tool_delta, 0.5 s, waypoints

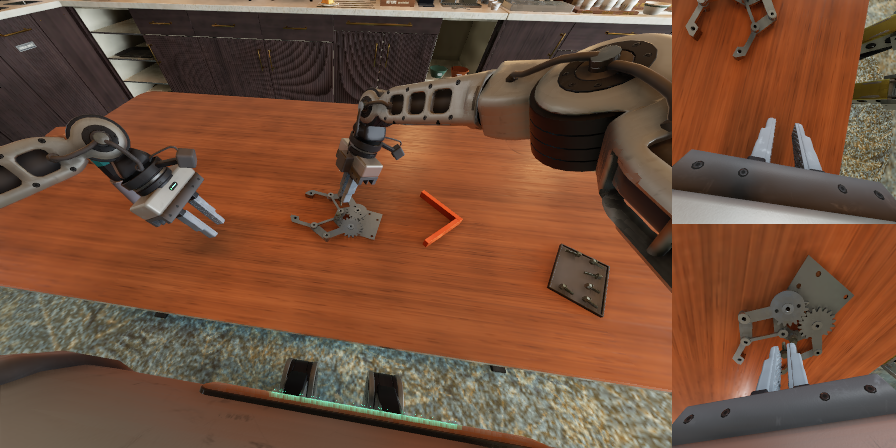R 21 395 400, -28 95 -13, 42 0 -91, 10. L -255 369 283, 42 91 -6, -14 0 -99, 24. Base. Head 8 52. Camera 1232, 0 79 61, 100 0 0

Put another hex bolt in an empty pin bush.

R504500515500500501490 L500500500 B500500500 E500500
